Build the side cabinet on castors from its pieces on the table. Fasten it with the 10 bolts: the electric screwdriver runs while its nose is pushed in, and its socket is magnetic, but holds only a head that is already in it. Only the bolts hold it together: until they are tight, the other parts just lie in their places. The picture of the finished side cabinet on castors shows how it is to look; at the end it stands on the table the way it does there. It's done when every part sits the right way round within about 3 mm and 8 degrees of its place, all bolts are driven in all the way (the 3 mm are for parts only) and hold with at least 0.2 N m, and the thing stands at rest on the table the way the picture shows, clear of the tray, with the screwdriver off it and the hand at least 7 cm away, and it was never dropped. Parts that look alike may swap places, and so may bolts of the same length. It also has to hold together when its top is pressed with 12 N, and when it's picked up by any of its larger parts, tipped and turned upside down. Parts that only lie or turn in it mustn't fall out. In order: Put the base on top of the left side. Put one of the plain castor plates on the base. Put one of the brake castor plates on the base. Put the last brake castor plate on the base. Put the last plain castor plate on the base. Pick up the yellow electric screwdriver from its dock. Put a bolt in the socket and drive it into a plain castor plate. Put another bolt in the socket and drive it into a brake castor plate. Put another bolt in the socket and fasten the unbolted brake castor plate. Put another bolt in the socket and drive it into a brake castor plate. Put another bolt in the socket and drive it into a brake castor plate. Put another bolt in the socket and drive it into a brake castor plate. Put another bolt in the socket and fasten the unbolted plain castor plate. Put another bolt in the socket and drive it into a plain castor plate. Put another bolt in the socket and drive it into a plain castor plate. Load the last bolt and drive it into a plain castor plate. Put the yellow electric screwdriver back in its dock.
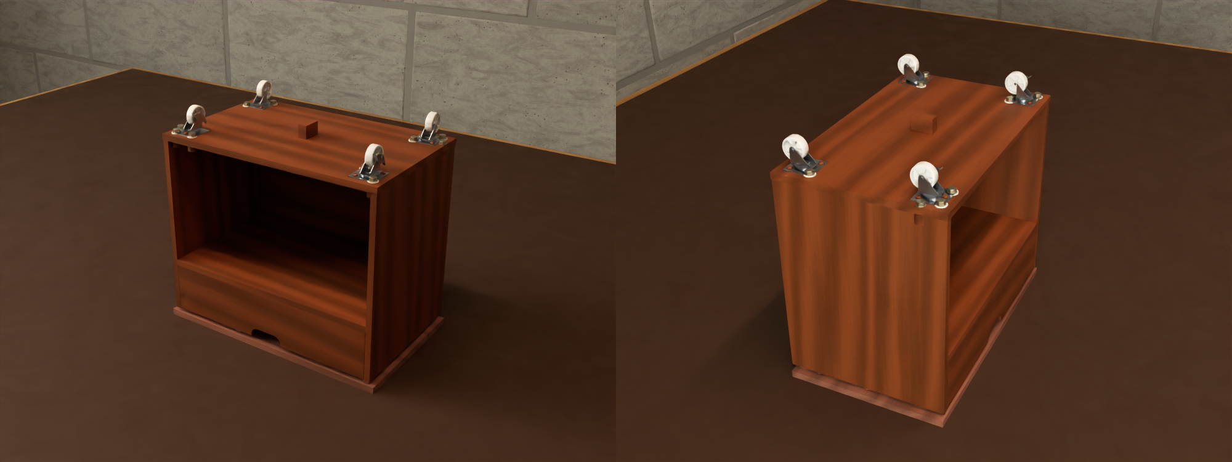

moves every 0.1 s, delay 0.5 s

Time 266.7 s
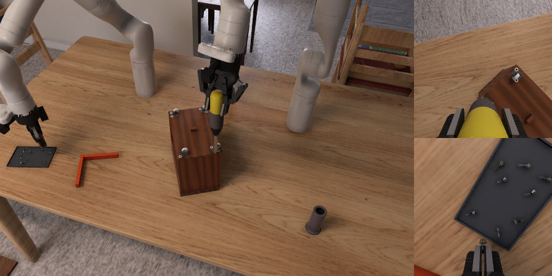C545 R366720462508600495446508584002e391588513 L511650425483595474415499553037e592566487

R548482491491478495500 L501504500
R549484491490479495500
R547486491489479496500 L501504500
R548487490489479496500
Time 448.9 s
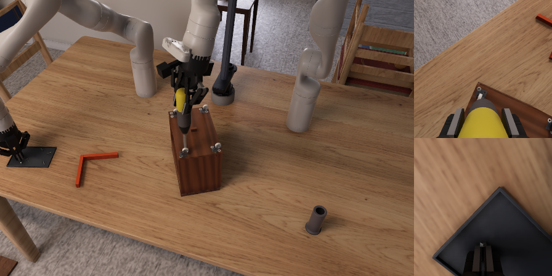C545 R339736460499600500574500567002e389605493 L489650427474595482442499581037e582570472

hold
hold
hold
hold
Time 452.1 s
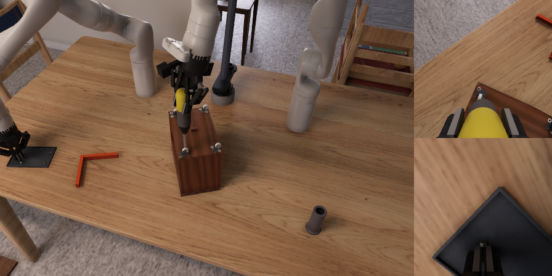C545 R339736460499600500574500567002e389605493 L489650427474595482442499581037e582570472

R514474498498486497500
R525475497497479495500
R533476495496474495500
R537477495495472495500
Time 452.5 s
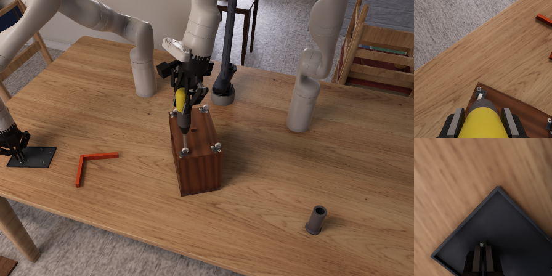C545 R339735460500600501574499567002e389605493 L489650427474595482442499581037e582570472

R541480495494471495500 L501504500
R541480495493471496500
R543483495492471496500 L501504500
R544484494492471496500
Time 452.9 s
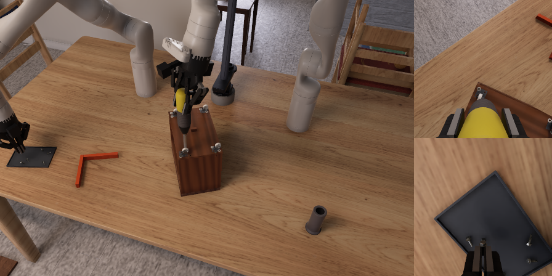C545 R345725459504600497559499581002e391597500 L489650427474595482442499581037e582570472

R543484495491471496500 L501505501
R543483495491472496500
R542484495490473497500
R542485494489472498500
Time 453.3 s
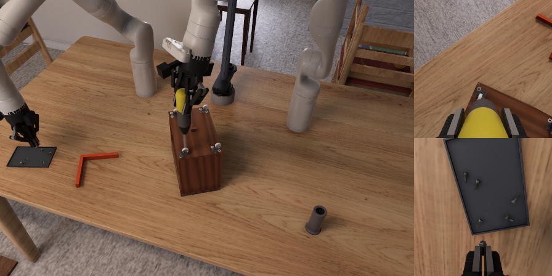C545 R362716457513599493519505598002e395589509 L489650427474595482442499581037e582570472

R543486495488472498500 L500505500
R544485495488473498500e499493518
R544486495487473498500 L501505500
R543486495487473499500
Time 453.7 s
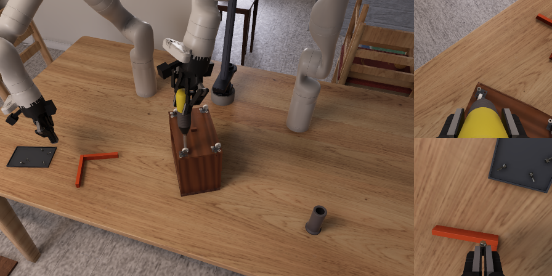C545 R379709455521597488481516597002e397583517 L489650427474595482442500581037e583570472

R543487495486474499500
R543487495485474500500
R544489495485475500500 L501505500
R545489494484475500500
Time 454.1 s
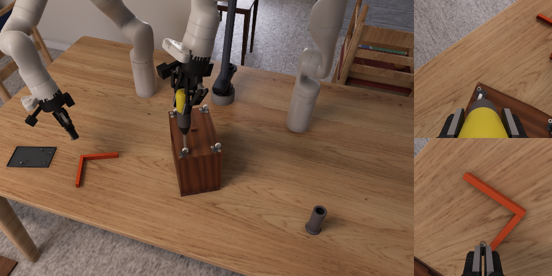C545 R400702453531593483441533573002e399579525 L489650427474595482442500581037e582570472

R546489494483474500500
R546489495483475501500
R545490495482476502500
R545490495481476502500
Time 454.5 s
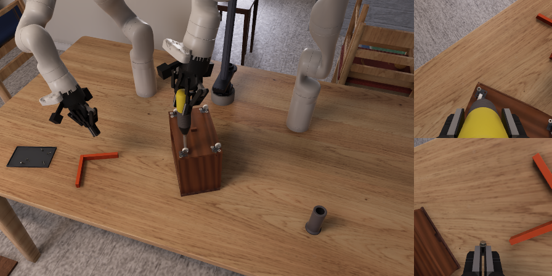C545 R419696451540589478418545536002e399577530 L489651427474595482442499581037e582570472

R544491496481476502500
R545491495480477502500
R545492494479477502500
R545493493479478503500
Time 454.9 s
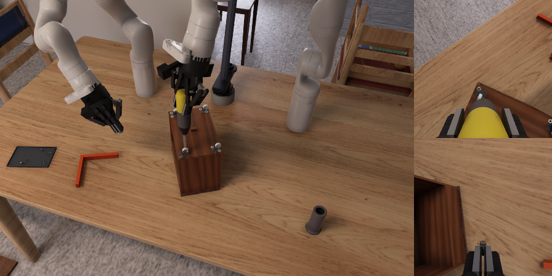C545 R439691449548584474412547491002e398576533 L489651427474595482442499581037e582570472

R544497493479479503500
R542502494480480503500
R532507494484485503500
R522510496489490502500
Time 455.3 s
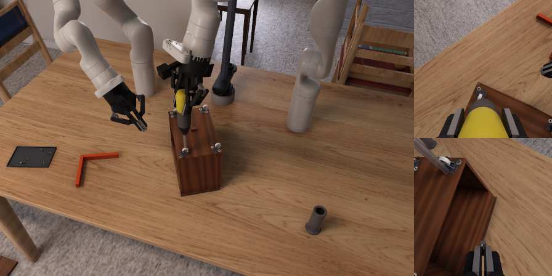C545 R459687447555577469422535448002e394578532 L489651427474595482442499581037e582570472

R511511498494495500500
R504510500498498500500
R500506500
R500503499500500500500
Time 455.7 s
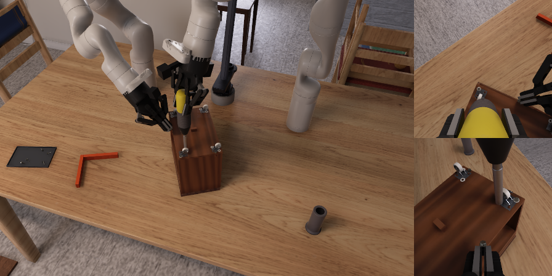C545 R478686445563570465443510418002e388585523 L489651427474595482442499581037e582570472

hold
hold
hold
hold
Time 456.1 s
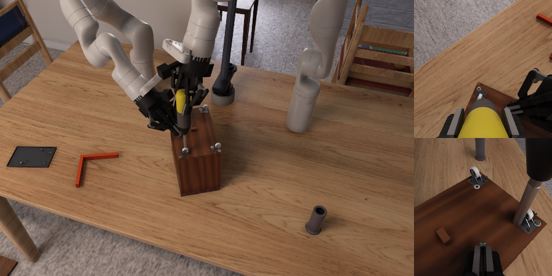C545 R484690444565567464452500412002e385591516 L489651427474595482442499581037e582570472

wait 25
L501503500
L501502500
L501498500
L501494500
L501488500500499500500
L500481500
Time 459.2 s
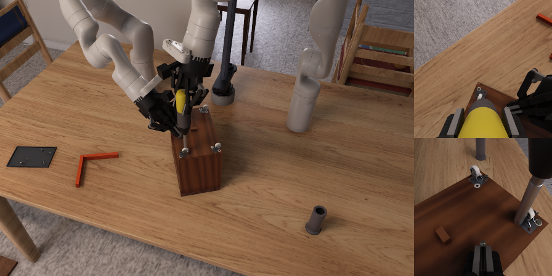C545 R484690444565567464452500412002e385591516 L489651427474595482442499581037e582570472

R500501499 L500483501
R500500499
R500497499499500499500
R499494500498500497500 L500497500501499501500
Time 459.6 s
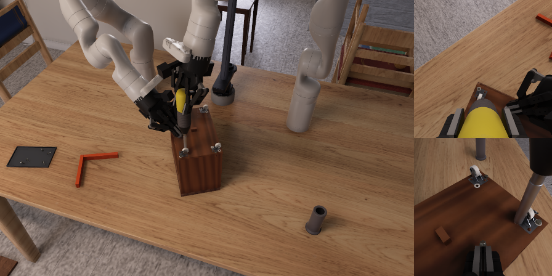C545 R484690444565567464452500412002e385591516 L489650427474595482442499581037e583570472

R497492501497500493500 L503489502503496504500
R496491502495500490500 L506482504505492507500
R495492503493500487500 L510481508507489511500
R495493504492500487500 L514487511510487512500
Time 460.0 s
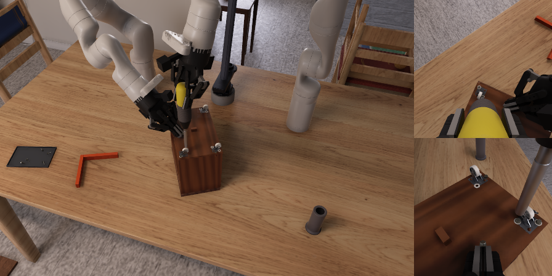C545 R484690444565567464452500412002e385591516 L489645428474595482441499581037e582570472

R495495503494500489500 L515492511510486512500
R497497502496500493505 L513496511510488510500
L509500508507492507500
L506500504504495505500
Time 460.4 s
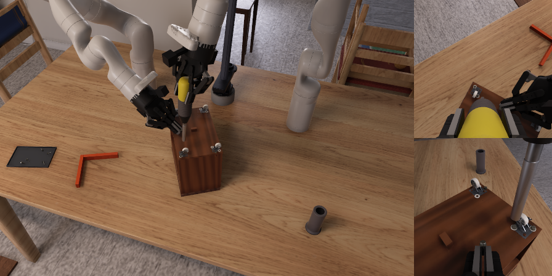C545 R483687444572557461452500412002e374598517 L491640429468594485435490575037e586569475

hold
L501499500501499500500
L500499500
hold
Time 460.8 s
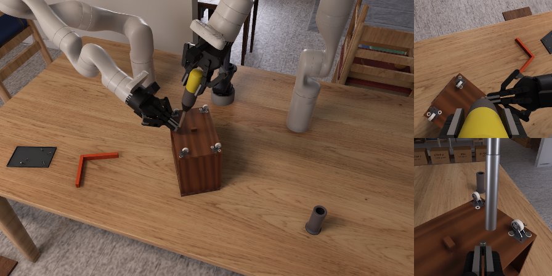C545 R481685445579543456452500412002e358618519 L496638433455589490426469559037e595565487

hold
hold
hold
hold
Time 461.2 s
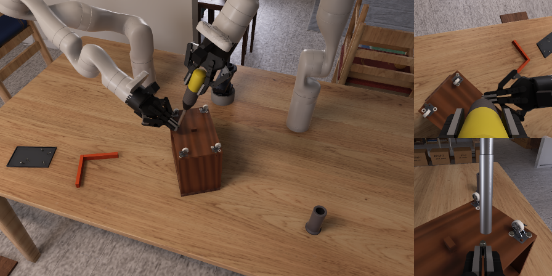C545 R481685445579543457452500412002e357619519 L497638434453588491424466556037e597565490

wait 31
R500499500
R500498499
R500498498
R500497499
R501497500
R501497499
R501497499
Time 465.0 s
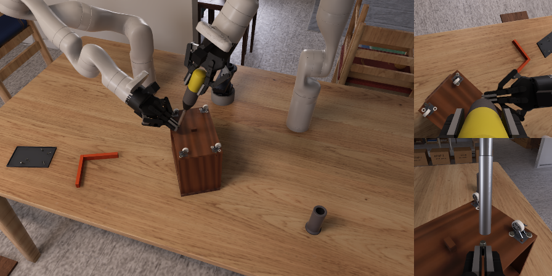C545 R481685445579543457452500412002e357618519 L497638434453588491424466556037e597565490

R501496499
R501496499
R502496499
R502495499
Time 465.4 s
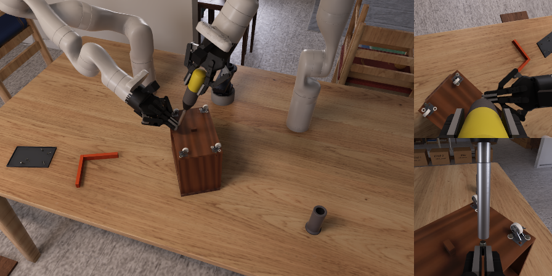C545 R481683445579543457452500412002e358617519 L497638434453588491424466556037e597565490

R501495499
R501495499
R502495499
R502496499
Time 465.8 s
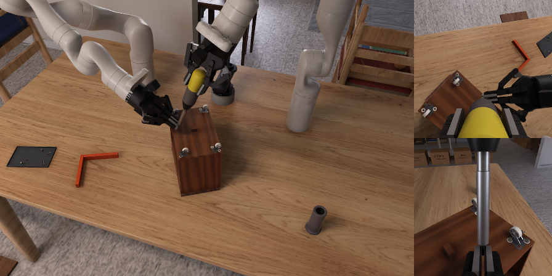C545 R482682444579543457452500412002e359616520 L497638434453588491424466556037e597565490

hold
hold
hold
R500500500
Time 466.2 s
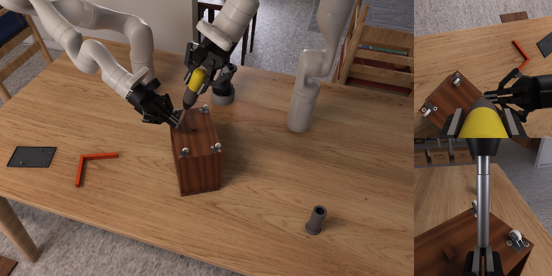C545 R482681444579544457452500412003e360614520 L498638434453588491425466556037e597565490

R500501500
R500501500
hold
R500499500
hold
